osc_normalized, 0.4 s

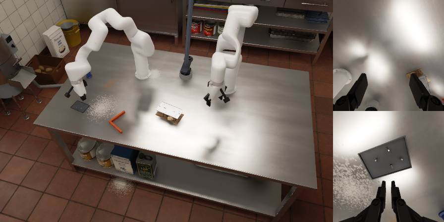R 451 -634 826, 0 0 -100, -51 -86 0, 11. L 400 271 971, 0 0 -100, 77 -64 0, 84. Camera 1519 353 2156, -62 -22 -76, -28 96 -4

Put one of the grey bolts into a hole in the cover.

[-0.027, -0.082, -0.026, -0.014, 0.006, 0.400, 0.75, 0.000, 0.000, 0.000, 0.000, 0.000, 0.000, -0.90]
